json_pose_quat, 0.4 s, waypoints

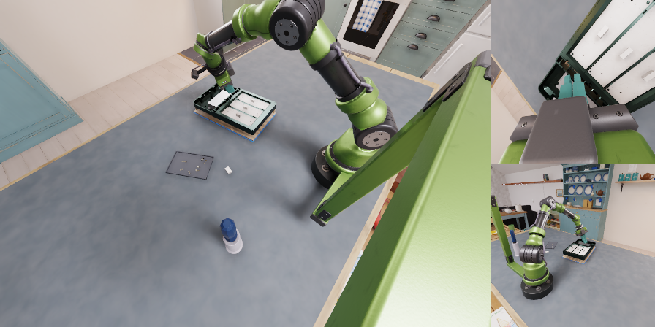R 513 0 94, 7 -45 -89, -84 46 -30, 6. Camera 27 448 533, 36 -41 -84, -75 -67 0
{"arm": {"position": [0.513, 0.000, 0.094], "rotation": [0.082, 0.473, -0.849, 0.220], "gripper": 0.006}}

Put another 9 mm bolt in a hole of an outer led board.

{"arm": {"position": [0.488, -0.019, 0.097], "rotation": [0.014, 0.285, -0.951, 0.121], "gripper": 0.000}}
